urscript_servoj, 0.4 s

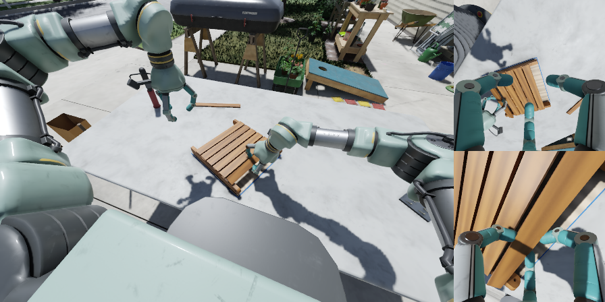R joints 85 17 -103 99 -122 68 3, 492 44 809, 12 31 -94, -41 -85 -33, 38, tips 0 -30 133, 21 14 132, -21 14 132. L joints 119 59 -105 108 -112 117 84, 441 330 1031, 0 0 -100, 26 97 0, 60, tips 0 38 139, 33 -19 140, -32 -19 139. Torso joints 313. Base. Head 20 50. Camera 98 28 1343, 59 22 -77, 34 -94 0
servoj([1.4859, 0.2911, -1.7919, 1.7222, -2.1257, 1.1908, 0.0447]) # right
rq_move(187) # right
set_thumb([0.000, -0.030, 0.133]) # right
set_index([0.021, 0.014, 0.132]) # right
set_middle([-0.021, 0.014, 0.132]) # right
servoj([2.0781, 1.0297, -1.8276, 1.8878, -1.9613, 2.0431, 1.4625]) # left
rq_move(147) # left
set_thumb([0.000, 0.038, 0.139]) # left
set_index([0.033, -0.019, 0.140]) # left
set_middle([-0.032, -0.019, 0.139]) # left
set_torso([0.313])
set_base([0.000, 0.000, 0.0000])
set_head([0.3499, 0.8812])

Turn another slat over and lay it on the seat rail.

servoj([1.4794, 0.2927, -1.7927, 1.7207, -2.1283, 1.1861, 0.0450]) # right
rq_move(214) # right
set_thumb([0.000, -0.021, 0.129]) # right
set_index([0.021, 0.008, 0.131]) # right
set_middle([-0.020, 0.007, 0.130]) # right
set_middle([-0.033, -0.019, 0.140]) # left
set_base([0.000, 0.000, 0.0004])
